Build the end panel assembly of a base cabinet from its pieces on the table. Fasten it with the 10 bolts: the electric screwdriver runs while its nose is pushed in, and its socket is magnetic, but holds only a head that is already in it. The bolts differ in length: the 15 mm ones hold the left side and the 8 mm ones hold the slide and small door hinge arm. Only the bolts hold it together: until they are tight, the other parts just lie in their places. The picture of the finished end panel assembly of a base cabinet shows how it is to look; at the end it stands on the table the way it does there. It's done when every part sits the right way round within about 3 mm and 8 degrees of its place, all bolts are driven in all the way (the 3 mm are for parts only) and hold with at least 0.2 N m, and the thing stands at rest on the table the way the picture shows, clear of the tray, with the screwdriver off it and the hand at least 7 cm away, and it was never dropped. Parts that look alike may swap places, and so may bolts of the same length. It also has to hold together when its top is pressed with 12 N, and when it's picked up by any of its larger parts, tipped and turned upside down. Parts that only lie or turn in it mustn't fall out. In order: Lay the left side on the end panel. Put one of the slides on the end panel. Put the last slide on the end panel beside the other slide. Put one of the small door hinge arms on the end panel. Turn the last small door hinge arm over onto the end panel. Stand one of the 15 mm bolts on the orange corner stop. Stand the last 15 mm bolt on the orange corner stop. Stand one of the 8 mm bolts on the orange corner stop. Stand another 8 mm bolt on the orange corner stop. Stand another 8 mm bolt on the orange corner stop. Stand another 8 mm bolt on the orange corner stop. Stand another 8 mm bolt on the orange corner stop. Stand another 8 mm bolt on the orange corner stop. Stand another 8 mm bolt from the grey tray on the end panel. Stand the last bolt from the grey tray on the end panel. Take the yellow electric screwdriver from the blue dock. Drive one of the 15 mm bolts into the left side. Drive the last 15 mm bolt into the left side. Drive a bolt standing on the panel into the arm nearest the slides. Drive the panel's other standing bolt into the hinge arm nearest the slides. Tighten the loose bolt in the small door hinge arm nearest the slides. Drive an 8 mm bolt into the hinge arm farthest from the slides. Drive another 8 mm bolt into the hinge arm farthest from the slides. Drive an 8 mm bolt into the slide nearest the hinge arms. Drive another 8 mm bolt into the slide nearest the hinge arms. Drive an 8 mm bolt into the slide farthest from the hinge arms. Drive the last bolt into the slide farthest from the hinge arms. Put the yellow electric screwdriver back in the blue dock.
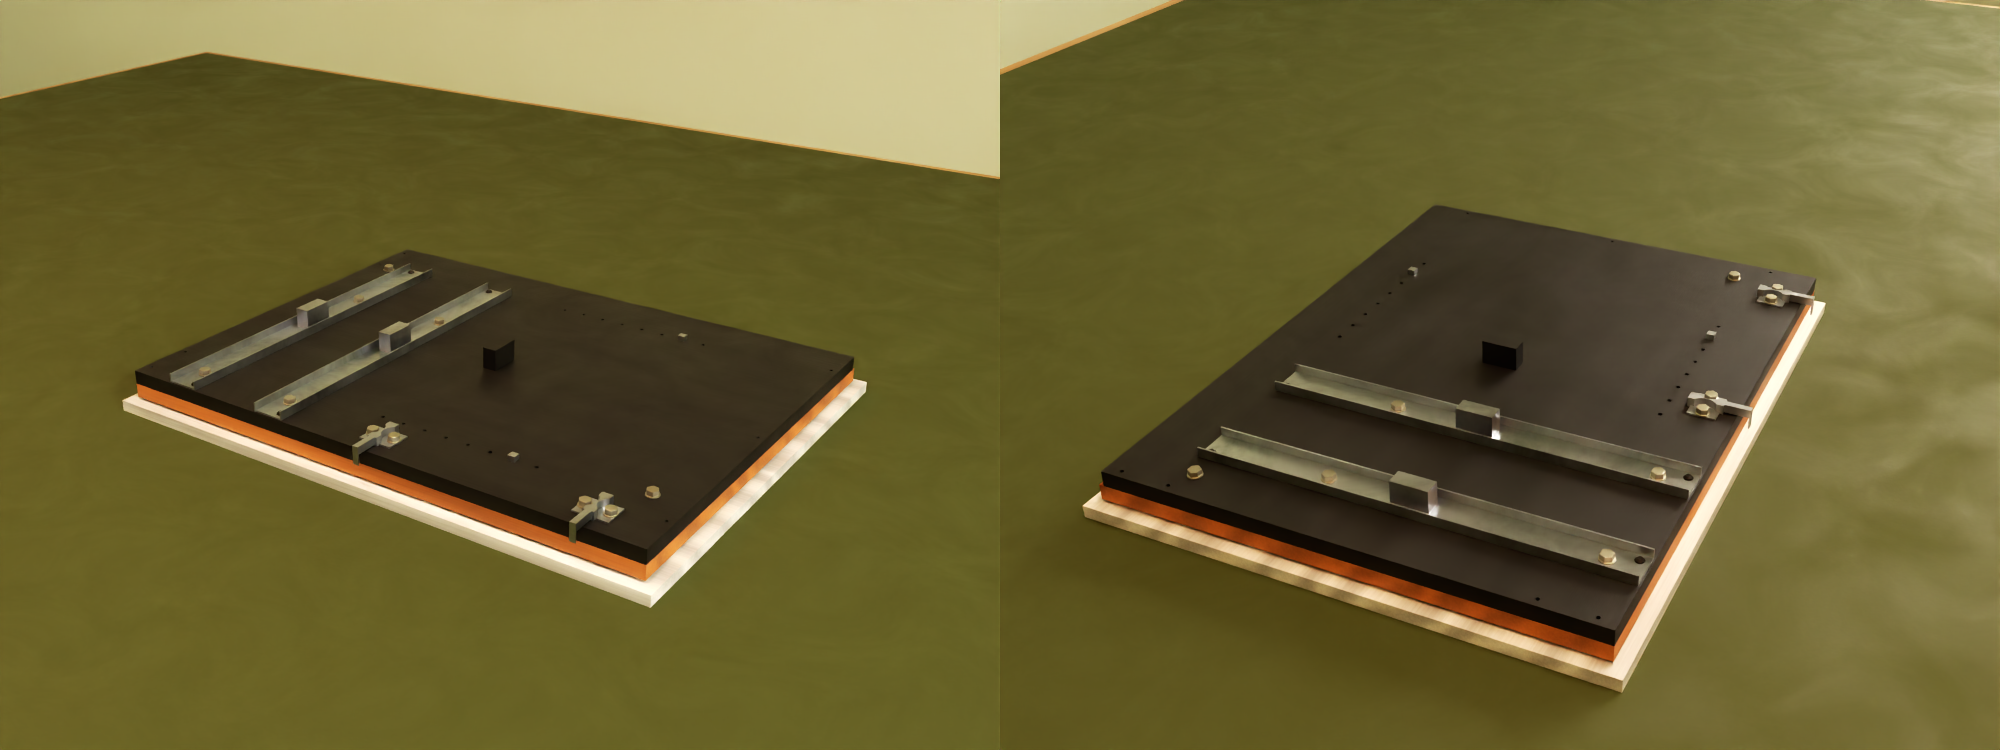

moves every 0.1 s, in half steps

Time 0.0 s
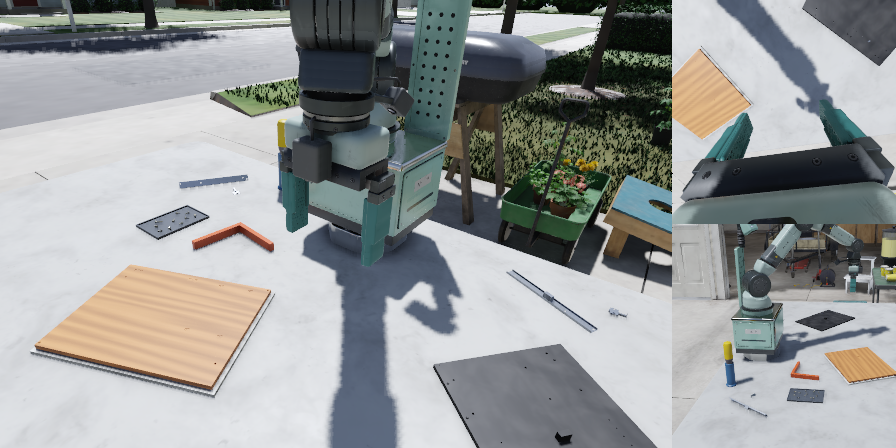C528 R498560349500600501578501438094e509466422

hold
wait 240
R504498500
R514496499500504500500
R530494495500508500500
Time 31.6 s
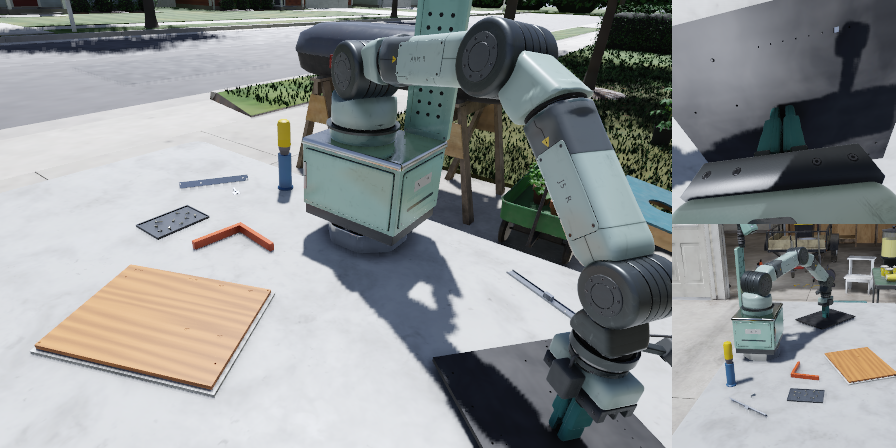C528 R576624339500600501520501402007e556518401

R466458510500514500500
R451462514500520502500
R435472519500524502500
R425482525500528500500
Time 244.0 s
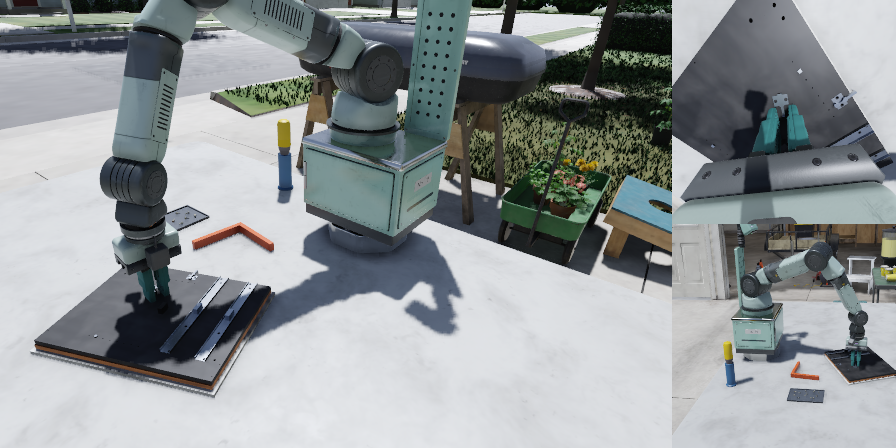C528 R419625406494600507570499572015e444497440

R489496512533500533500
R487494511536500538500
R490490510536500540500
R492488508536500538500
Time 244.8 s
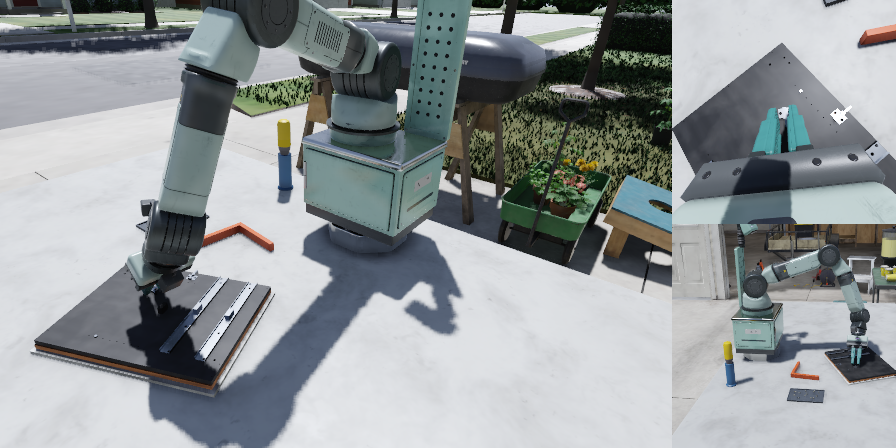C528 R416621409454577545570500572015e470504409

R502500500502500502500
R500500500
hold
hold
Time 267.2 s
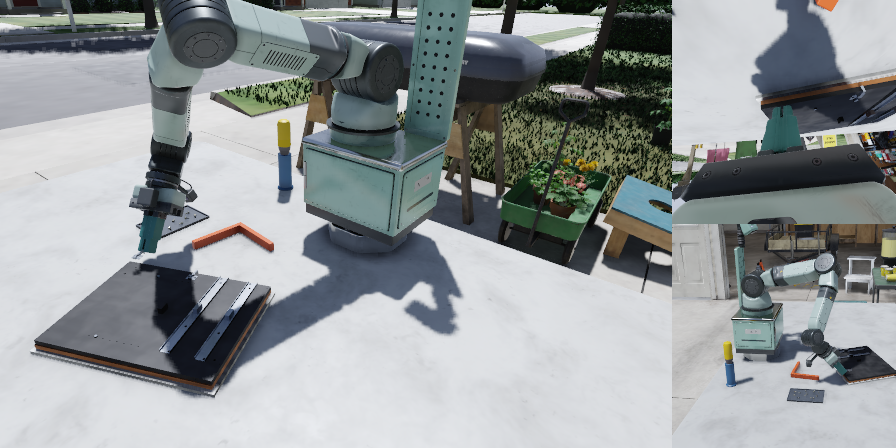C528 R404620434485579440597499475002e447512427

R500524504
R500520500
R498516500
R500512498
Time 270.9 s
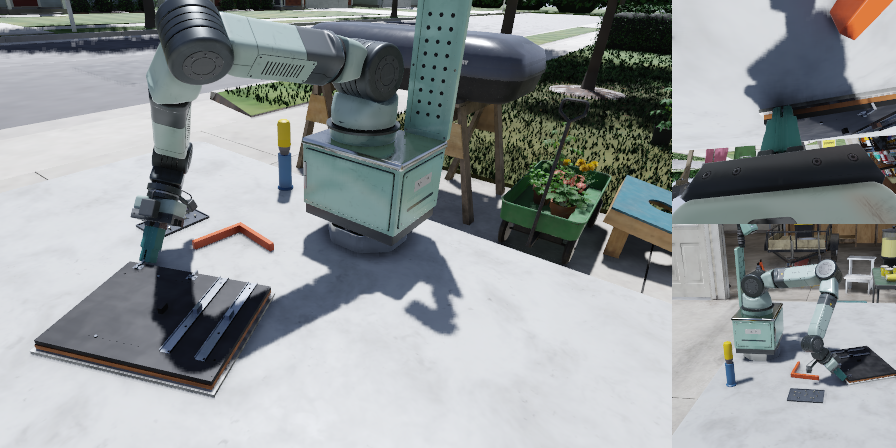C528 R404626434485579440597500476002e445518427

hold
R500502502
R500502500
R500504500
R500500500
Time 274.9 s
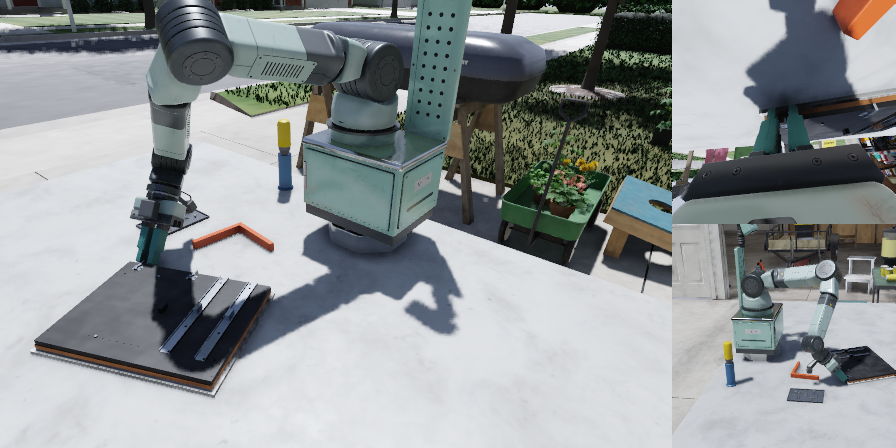C528 R403627434485579440597500476015e445518427

hold
hold
hold
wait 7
R502500502
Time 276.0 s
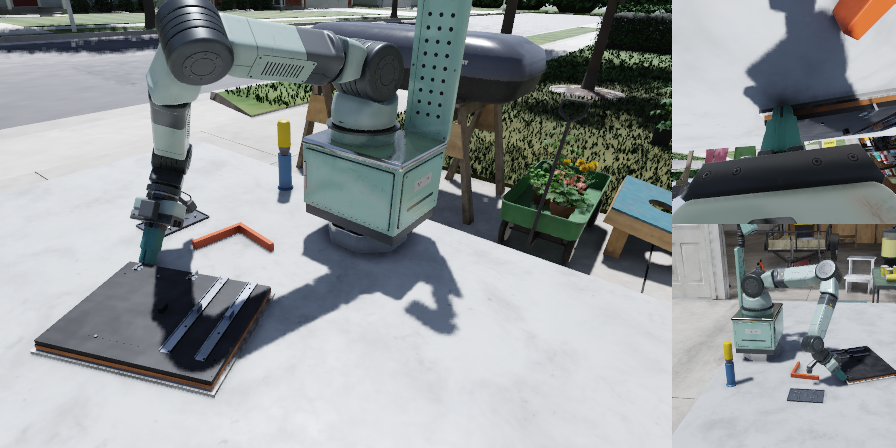C528 R403627434485579440597500476002e445518427

hold
R500502502
R500504500
R500500500
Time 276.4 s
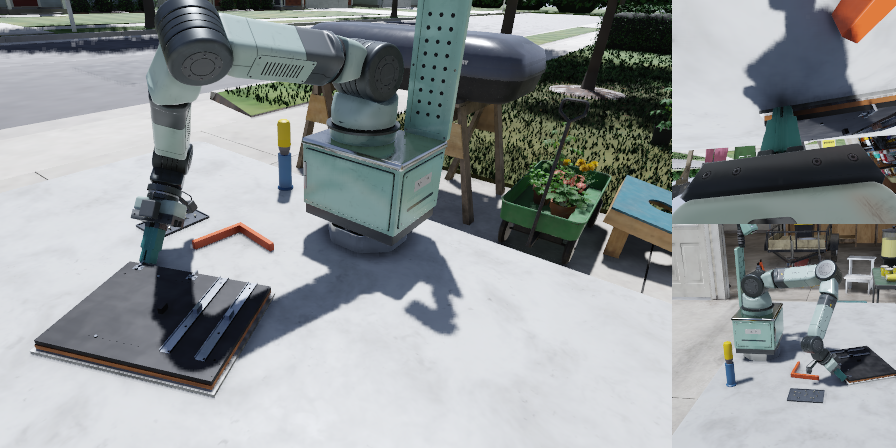C528 R404627434485578440597500476002e444519427

hold
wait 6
R500500500500500500514
R500500500500500500513
hold
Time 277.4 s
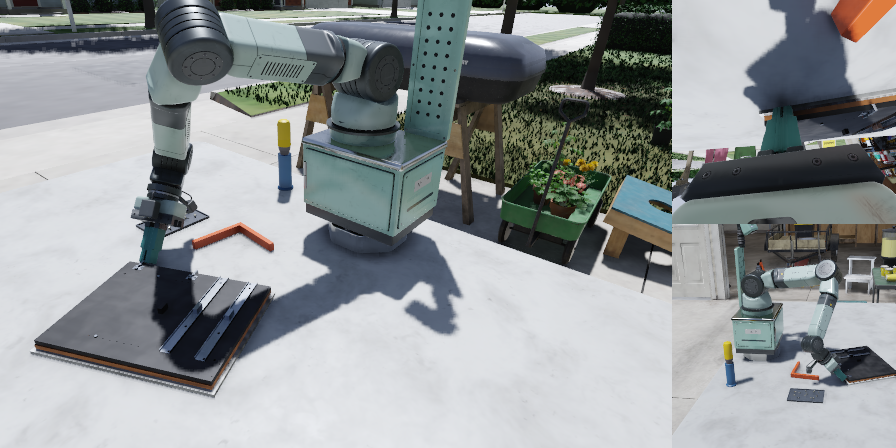C528 R404627434485579440597500476004e444518427

hold
hold
hold
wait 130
R500496500
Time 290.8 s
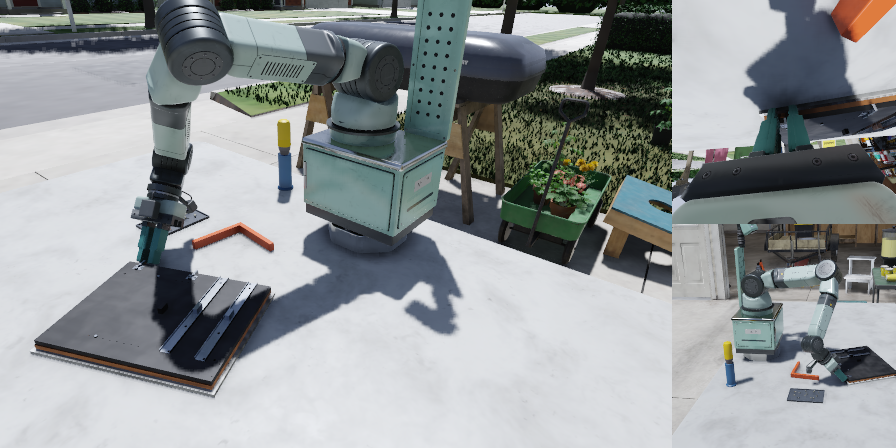C528 R404627434485579440597500476015e444518427

R500488502
R500480502502500500500
R500470502506502502500
R500464504514504507500
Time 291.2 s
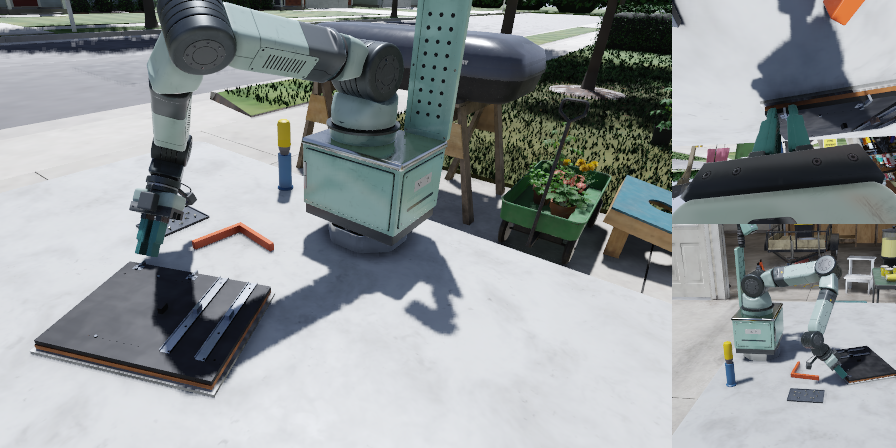C528 R404621435483580443597502475015e446514427

R499464512525504513500
R497470518535504518500e564468445
R497480522545502524500
R497488524553500528504
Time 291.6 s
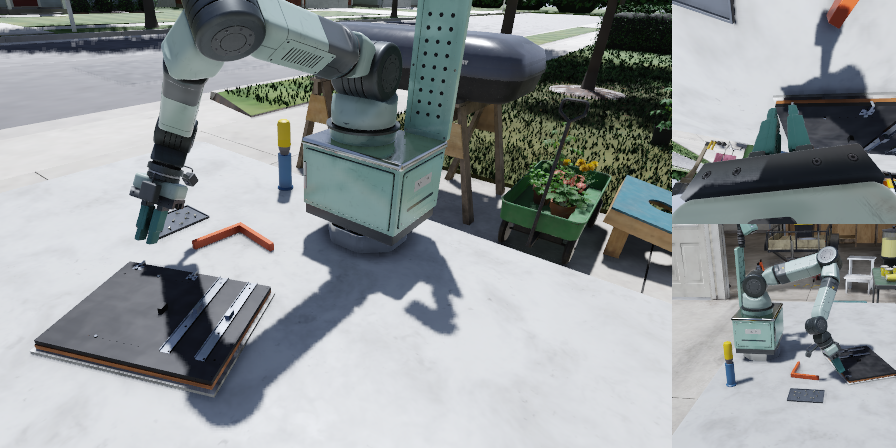C528 R403616439469590468594524477015e459507416

R499490526557498531500e600518422
R501492528557496529500
R499490530561492529500
R497490530563488525500e599564440
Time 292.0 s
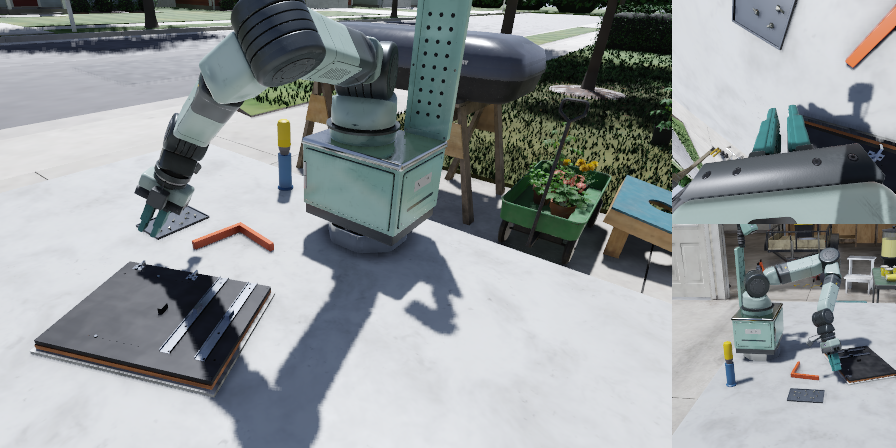C528 R403613445451587505587549498015e480513401

R497490532563488523500
R497490534563490519500
R498490536565492513500
R498494540564494505500
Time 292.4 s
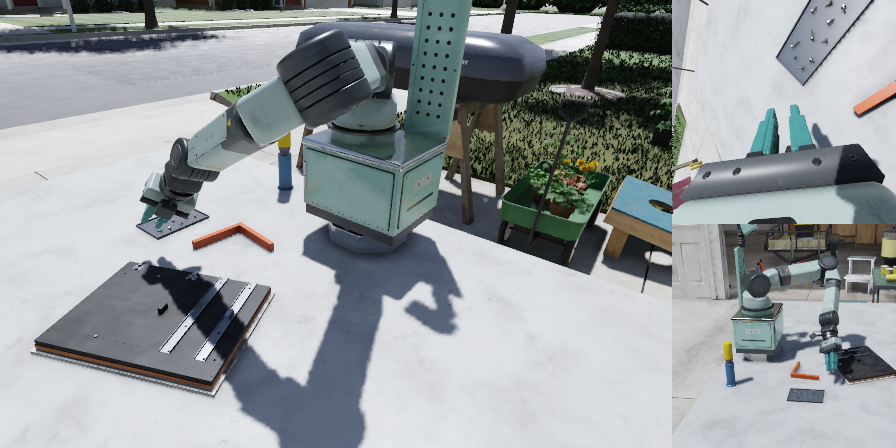C528 R402611453440570539580552529019e495525393

R496498544560500497500e433440529
R492500546552508490500
R494500552539518484500
R495502558523528475500
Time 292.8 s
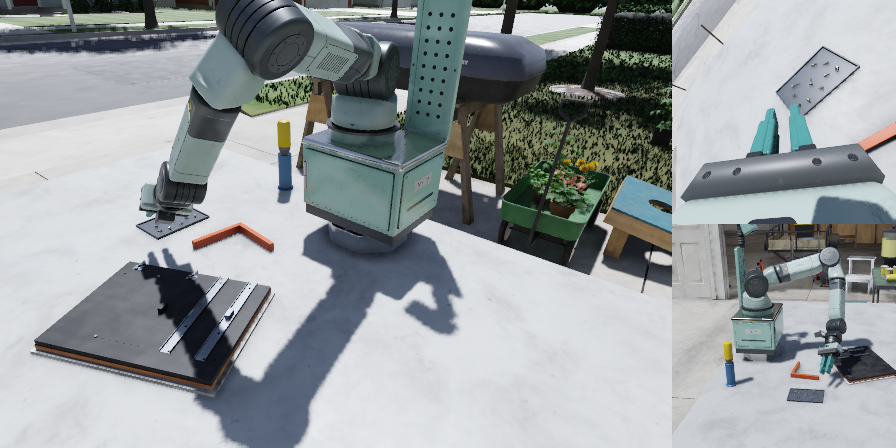C528 R401611463451558565587532537019e475511404

R498508556503534468500
R498512554490532466500
R500514554484524465500
R500518556485514467500
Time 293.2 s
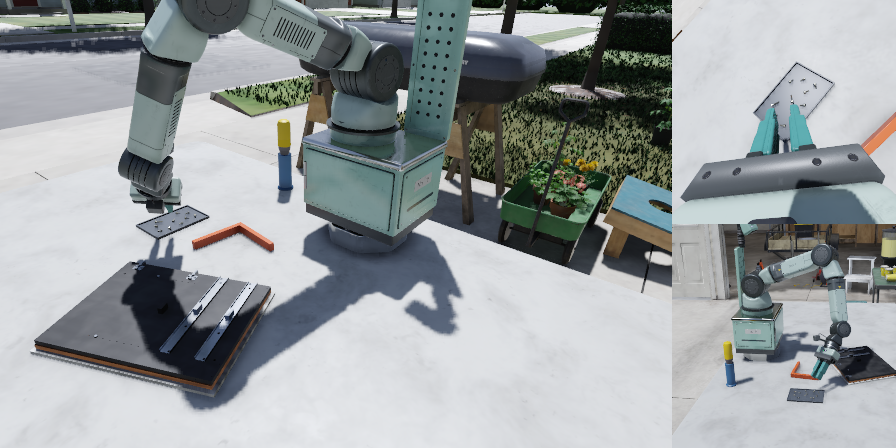C528 R401614475482571568598510516019e451500428

R495524558495506476500
R496528552503496484500
R496530540506490492500
R497530526506490498500
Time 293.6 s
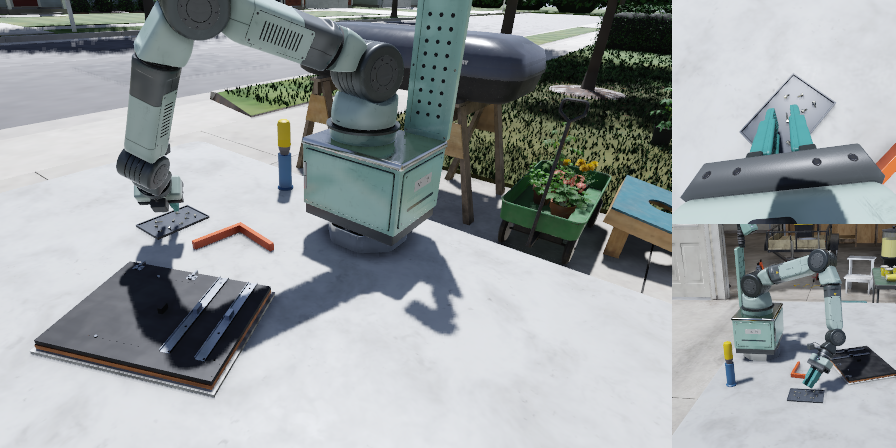C528 R400620485487572569598499519019e443504437

R499528512
R502524504502498502500
R502516500
R502510498
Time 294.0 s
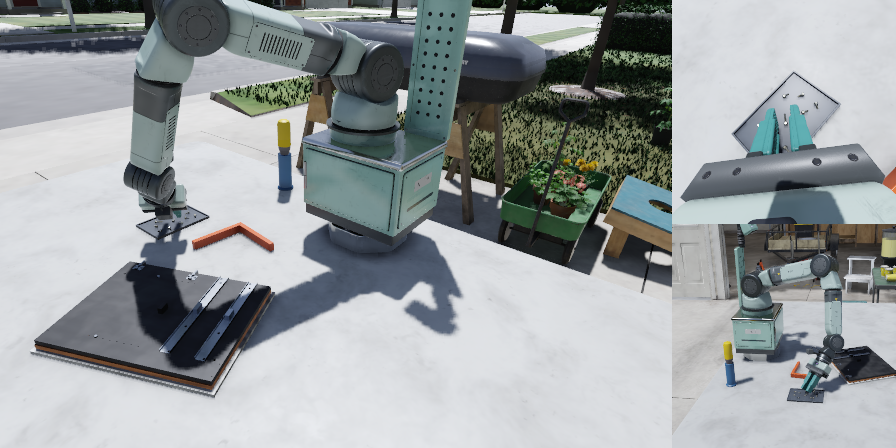C528 R400624486486570569598499521019e442509434

hold
hold
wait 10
R500502500500502500497
R498506500
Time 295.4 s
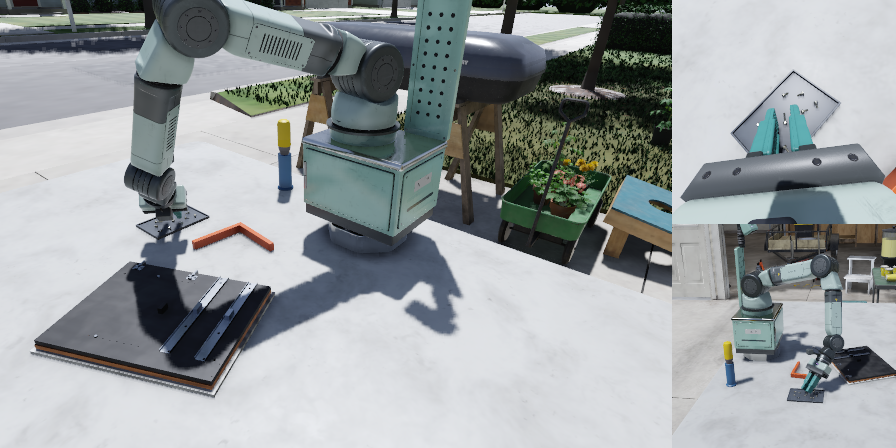C528 R401625486486571570598500520019e442510434

R498508502
R498508504500500500497
R498508504
hold
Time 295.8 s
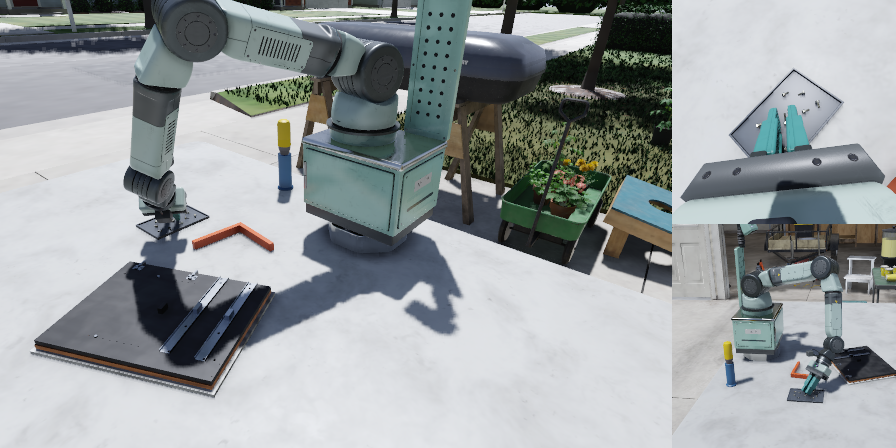C528 R400627486486571570598499520013e441511434

R500504500
R500504500
R502504500
R500504500
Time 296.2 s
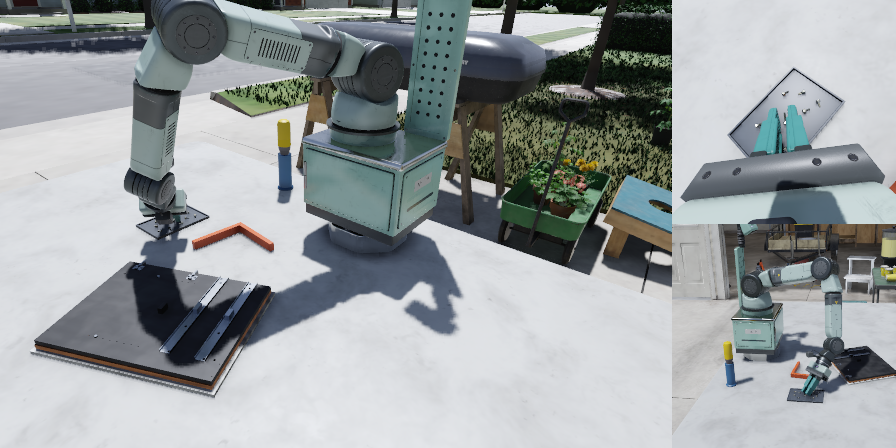C528 R400627486486571570598499520013e441512434

hold
R500500500
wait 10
R500500500500500500497
hold
